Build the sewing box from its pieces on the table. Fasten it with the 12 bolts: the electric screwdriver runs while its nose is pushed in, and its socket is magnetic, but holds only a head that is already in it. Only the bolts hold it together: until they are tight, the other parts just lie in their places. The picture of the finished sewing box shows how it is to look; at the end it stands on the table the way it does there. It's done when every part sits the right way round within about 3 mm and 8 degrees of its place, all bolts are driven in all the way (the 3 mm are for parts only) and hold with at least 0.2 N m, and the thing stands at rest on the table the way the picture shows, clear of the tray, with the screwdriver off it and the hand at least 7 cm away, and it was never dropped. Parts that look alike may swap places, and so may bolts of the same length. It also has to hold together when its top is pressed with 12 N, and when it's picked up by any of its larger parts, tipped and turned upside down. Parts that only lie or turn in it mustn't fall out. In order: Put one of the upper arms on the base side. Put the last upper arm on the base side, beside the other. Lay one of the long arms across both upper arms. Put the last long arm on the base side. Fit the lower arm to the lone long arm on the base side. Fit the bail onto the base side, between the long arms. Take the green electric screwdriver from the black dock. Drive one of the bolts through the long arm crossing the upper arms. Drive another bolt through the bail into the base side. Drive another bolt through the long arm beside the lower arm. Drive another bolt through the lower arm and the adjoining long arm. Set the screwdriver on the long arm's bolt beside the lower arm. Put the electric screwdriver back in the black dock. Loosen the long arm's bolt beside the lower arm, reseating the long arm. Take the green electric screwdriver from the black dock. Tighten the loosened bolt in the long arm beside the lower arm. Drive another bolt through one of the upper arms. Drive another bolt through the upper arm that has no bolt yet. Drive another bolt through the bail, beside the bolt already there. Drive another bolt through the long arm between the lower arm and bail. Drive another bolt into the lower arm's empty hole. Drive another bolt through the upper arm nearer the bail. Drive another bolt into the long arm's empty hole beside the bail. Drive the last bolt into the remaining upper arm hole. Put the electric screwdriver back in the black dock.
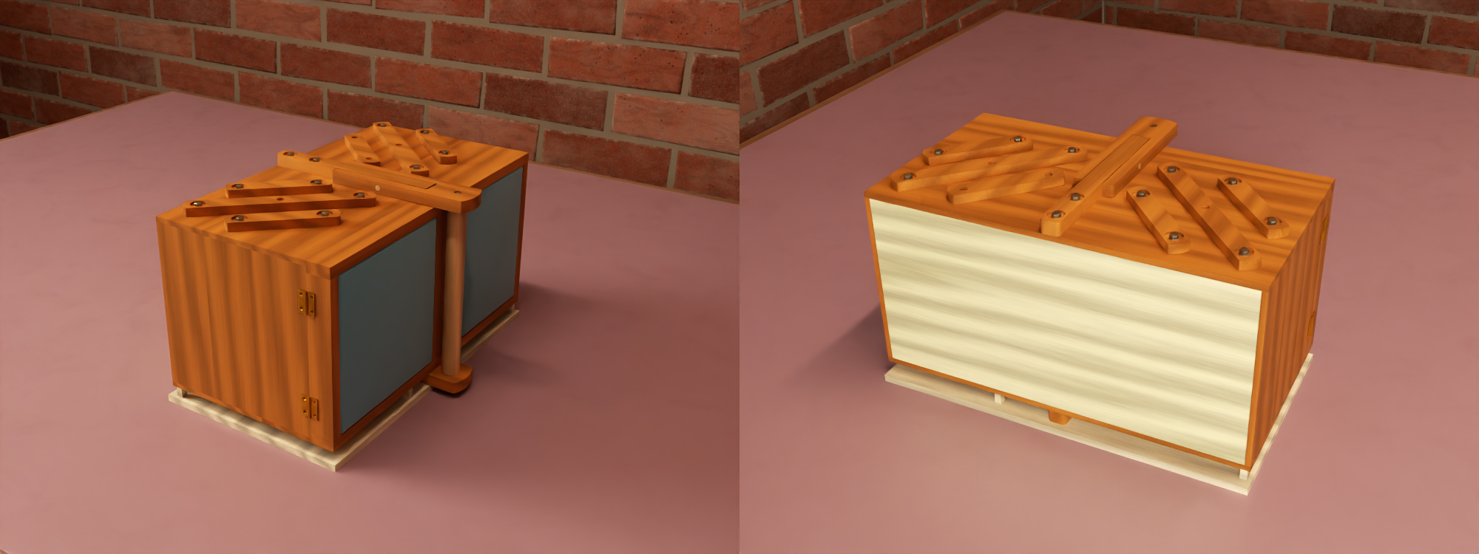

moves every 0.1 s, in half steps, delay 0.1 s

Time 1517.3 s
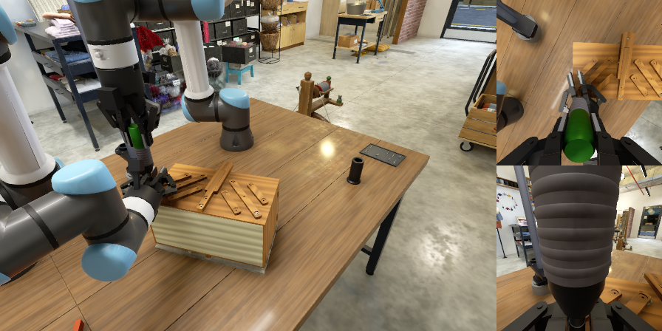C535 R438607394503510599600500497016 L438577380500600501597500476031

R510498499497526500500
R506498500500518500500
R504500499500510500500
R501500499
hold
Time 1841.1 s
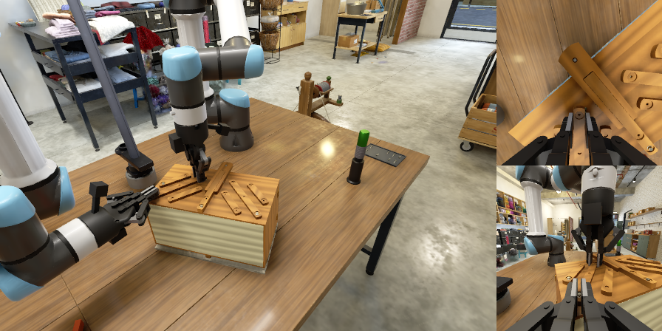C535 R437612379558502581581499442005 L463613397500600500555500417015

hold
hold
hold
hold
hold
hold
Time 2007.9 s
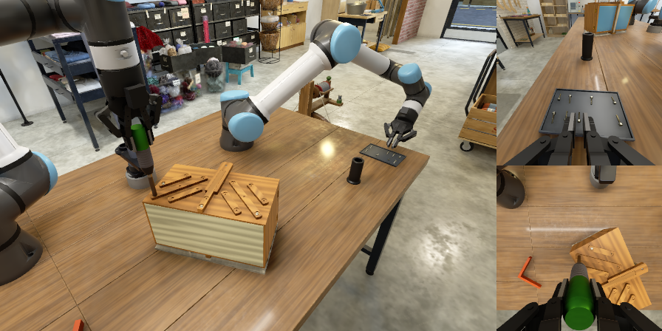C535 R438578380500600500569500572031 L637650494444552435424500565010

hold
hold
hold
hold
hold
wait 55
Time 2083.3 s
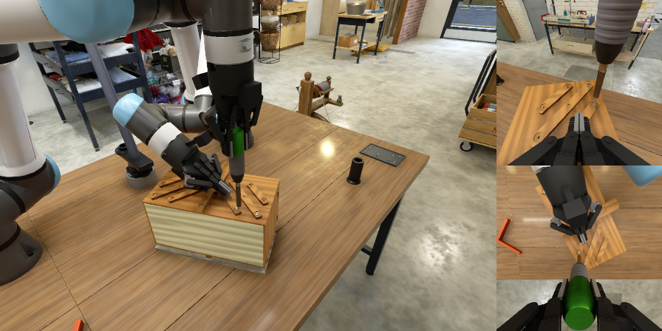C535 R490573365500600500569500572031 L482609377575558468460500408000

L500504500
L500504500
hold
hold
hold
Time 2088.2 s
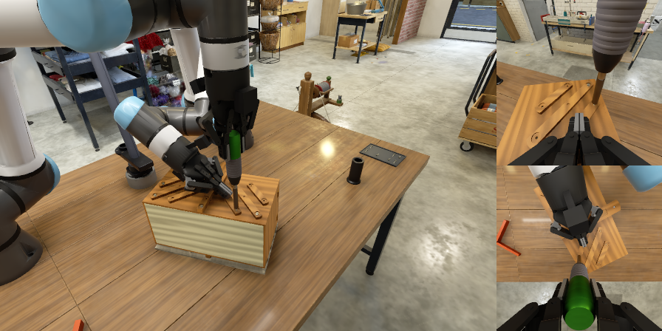C535 R489575366501600500569500572031 L482611377575557467460500408000

R500500500
R500502500
hold
R500504500
hold
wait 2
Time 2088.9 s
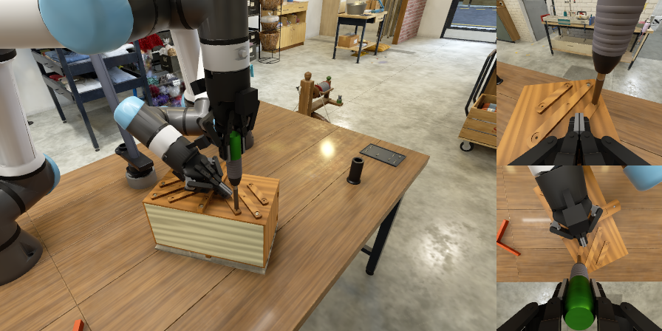C535 R489576366501600500569500572031 L482611377575557467460500408000

R500506500
hold
R500506500
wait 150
R500506500
hold
hold
hold
R500506500
hold
hold
hold
R500508500
hold
hold
R500508500
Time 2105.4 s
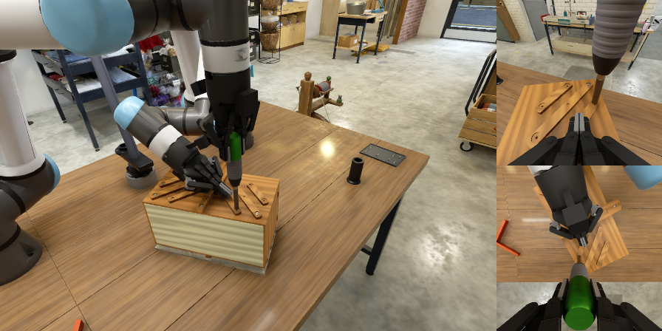C535 R489576366500600500569500572031 L482611377575557467460500408000

hold
hold
R499508501
hold
hold
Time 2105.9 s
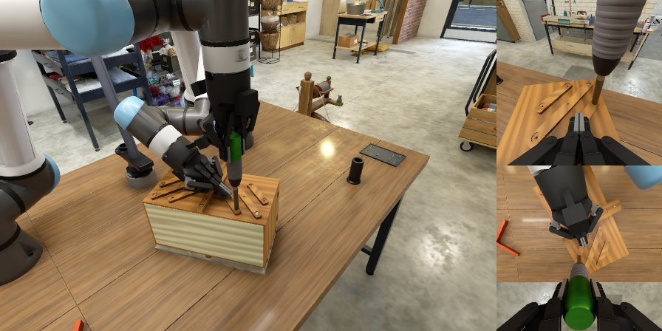C535 R489576366501600500569500572031 L482610377575557467460500408000

hold
hold
hold
hold
hold
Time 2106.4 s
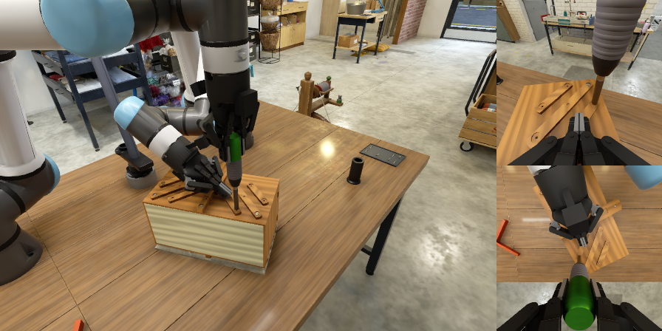C535 R489576366501600500569500572031 L482611377575557467460500408000

R500506500
hold
hold
hold
hold
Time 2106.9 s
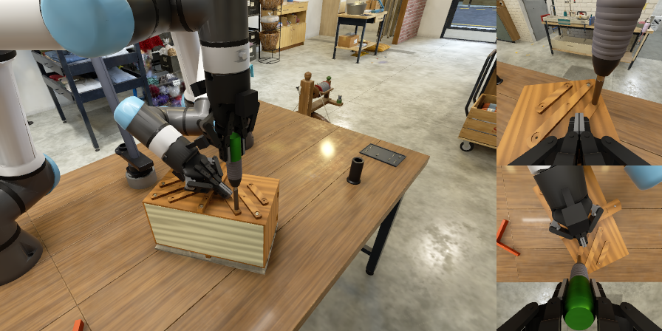C535 R489576366501600500569500572031 L482611377575557467460500408000

hold
hold
hold
hold
hold
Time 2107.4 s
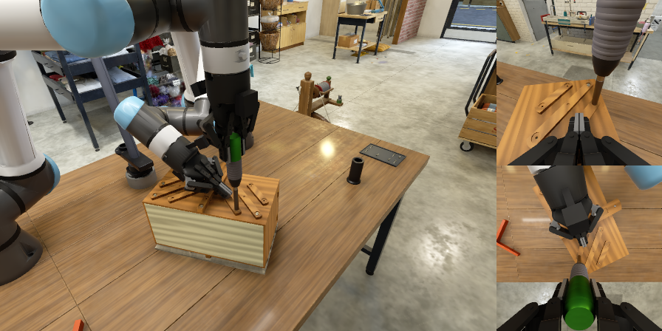C535 R489576366501600500569500572031 L482611377575557467460500408000

hold
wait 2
R500508500
hold
R500508500
hold
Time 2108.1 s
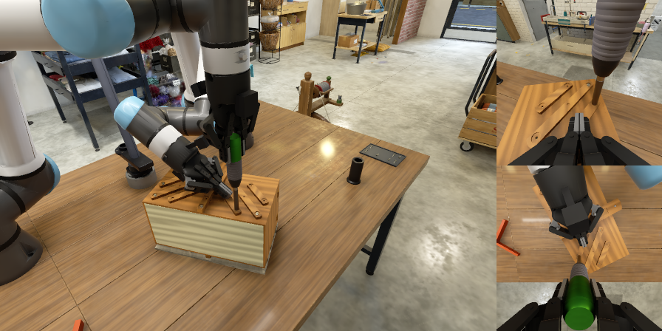C535 R489577366500600500569500572031 L482610377575557467460500408000

hold
hold
hold
hold
hold
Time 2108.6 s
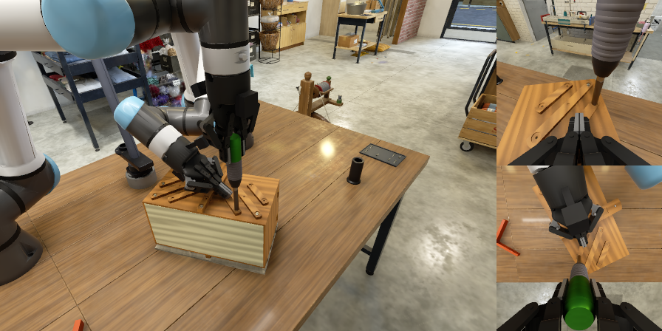C535 R489577366500600500569500572031 L482611377575557467460500408000

hold
hold
hold
hold
hold
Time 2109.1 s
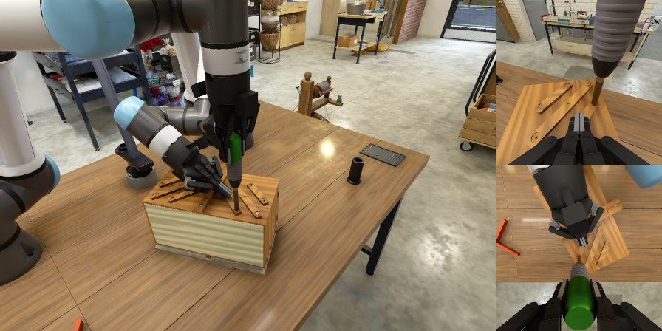C535 R489577366500600500569500572031 L482611377575557467460500408000

hold
hold
R500508500
hold
hold
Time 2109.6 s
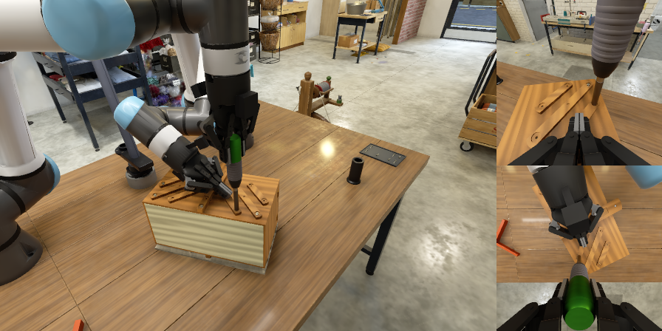C535 R489577366500600500569500572031 L482611377575557467460500408000

hold
R500508500
hold
hold
hold
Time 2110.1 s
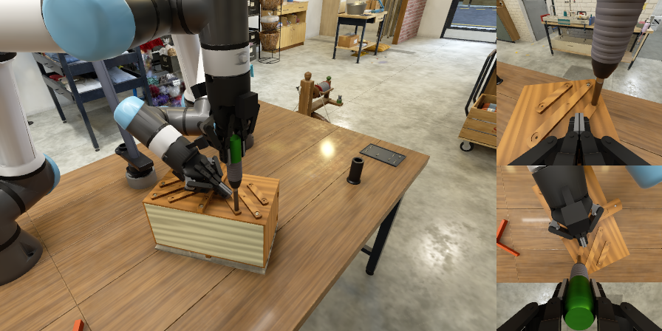C535 R489577366500600500569500572031 L482611377575557467460500408000

hold
R500508500
hold
hold
hold
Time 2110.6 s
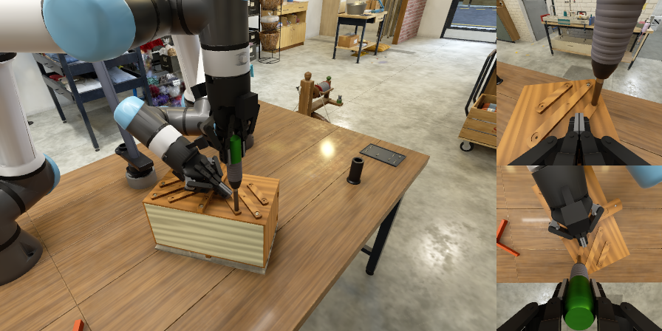C535 R489578366500600500569500572031 L482611377575557467460500408000

hold
hold
hold
hold
hold
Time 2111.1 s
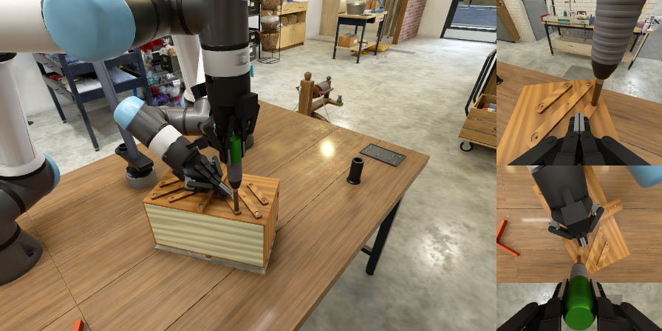C535 R489578366501600500569500573031 L482611377575557467460500408000

hold
hold
hold
hold
R500508500
hold
hold
hold
R500508500
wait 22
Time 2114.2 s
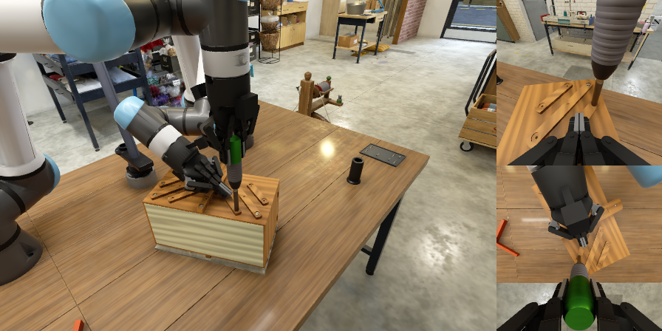C535 R489578366501600500569500572031 L482611377575557467460500408000

hold
hold
hold
hold
hold
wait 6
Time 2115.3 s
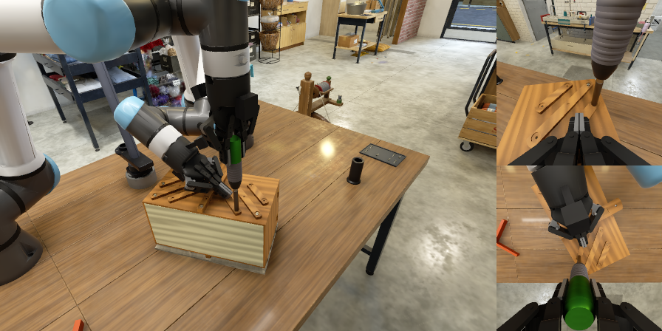C535 R489578366501600500569500572031 L482611377575557467460500408000

hold
hold
hold
hold
hold
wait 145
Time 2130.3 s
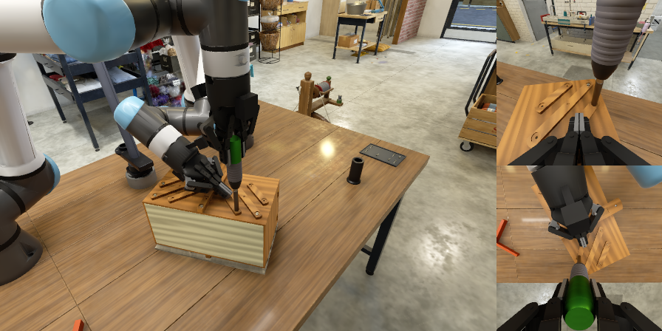C535 R489578366501600500569500572031 L482611377575557467460500408000

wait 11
L501502501
R500504500 L500500500
R500502500 L499496501
R500496500 L494486503
R500490500 L490476507
R500500500 L501504499
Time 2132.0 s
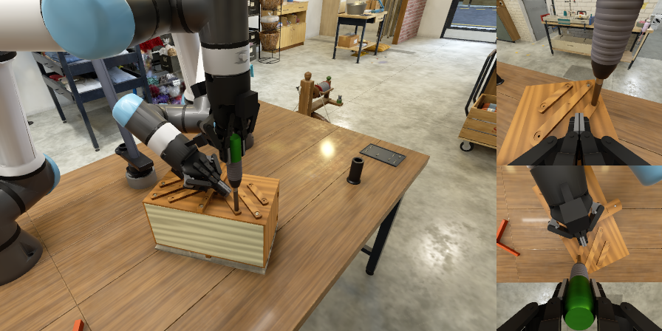C535 R489577366500600500569500572031 L481609377575558467460500408000

hold
L504510499
hold
hold
hold
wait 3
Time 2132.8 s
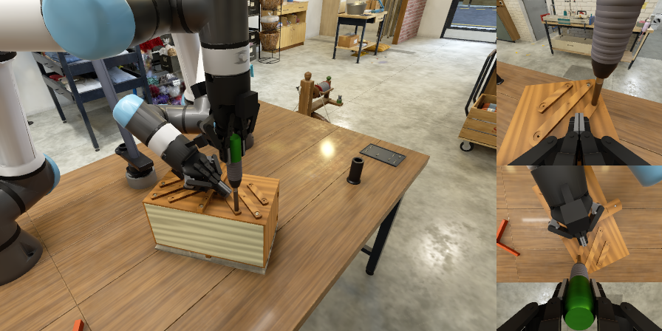C535 R489577366500600500569500572031 L482610377575558467460500408000

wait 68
L500500500500500500514
L500498500500500500507
hold
R500498500 L500496500
R500494500 L500496500500500500506
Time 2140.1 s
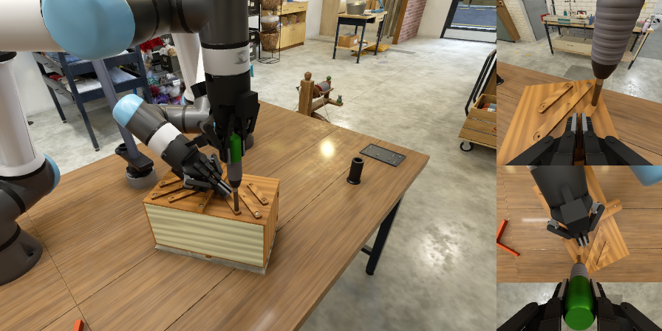C535 R489577366500600500569500572031 L482609377575558467460500408004

R500488500 L497490503
R499482501 L493482504
R497474500 L488472505
R494468500 L483464508
R482464495 L488460514500496503500
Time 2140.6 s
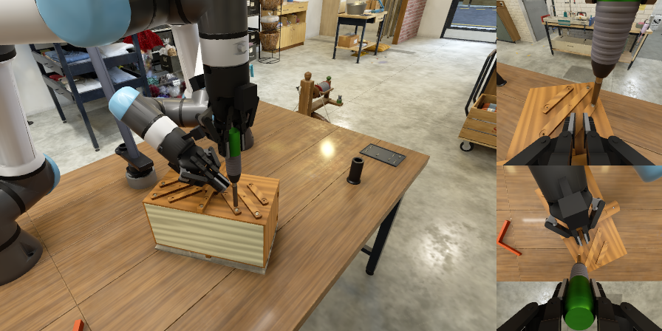C535 R488573366501600500569500572031 L480604378575558467460500408010

R468464492 L501462521500490506500
R451466488 L519470529498482510500
R433472486 L534480537498476515500
R420478484 L552490544496470520500
R411484484 L566496551495464521500
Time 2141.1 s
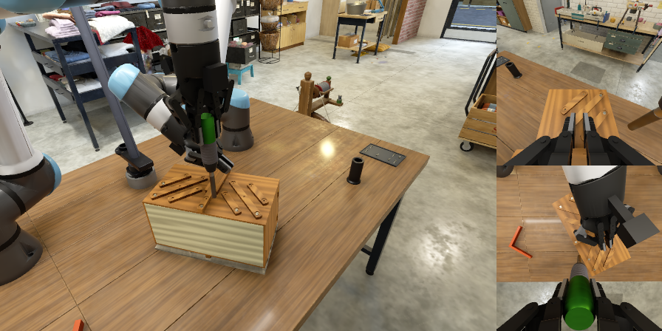C535 R475564363501600500569499572031 L484596386574564477474495403010

R409490487 L572500554495462521500
R408492489 L572500554496460520500
R420496493 L573500552496458520500
R435498498 L573500552495456521500
R456500500 L570500552496454520500
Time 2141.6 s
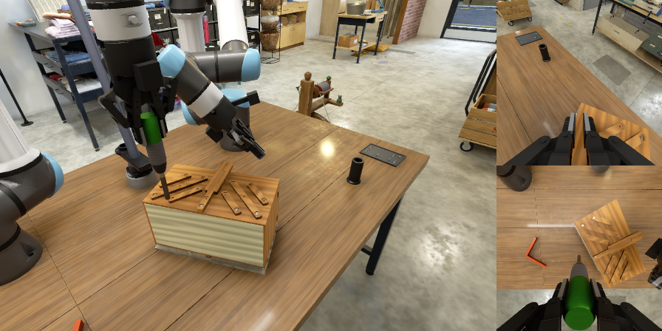C535 R452563360501600500569499572031 L504597400564577500513489402010

R472500499 L570500552495454518500
R486500499 L572502551494454517500
L575504548497452517500
L575512548497450517500
L569518548495452515500
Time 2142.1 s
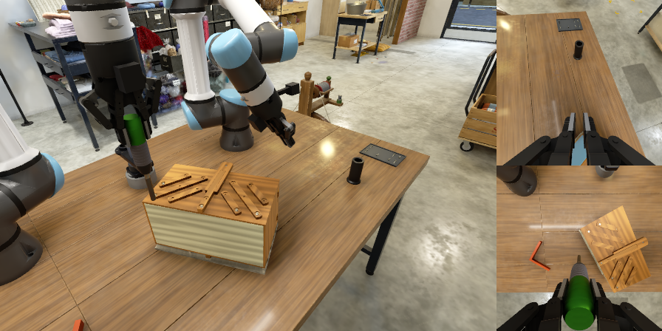C535 R446563360500600500569500572031 L524598414545587520557490418010

R500498500 L569522548497450514500
L569524548497448514500
L567528549497448514500
L566526551498450513500
L567528552499448514500
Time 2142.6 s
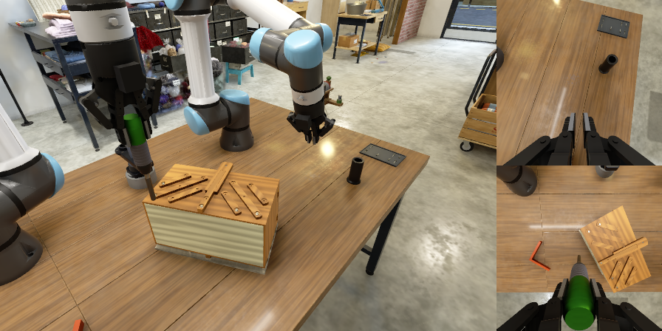C535 R446563361501600500569500572031 L543604428519593532589498455010

L565528549498446513500
L565528546500446511500
L568528544501446513500
L568530544501448513500
L566528548501446513500
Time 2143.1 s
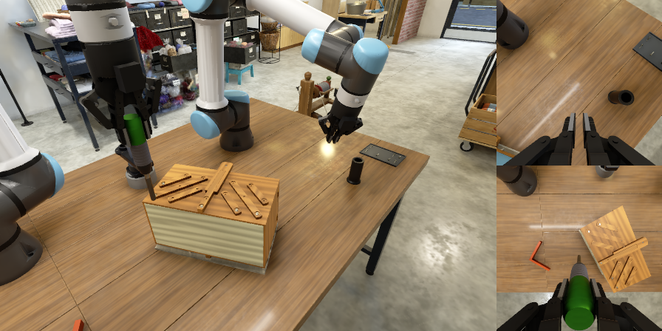C535 R446563361501600500569500572031 L561612441489593534599510505010

L565526546502446511500
L563526542502448511500
L561524539502450511500
L559524538504452513500
L559526538504452513500
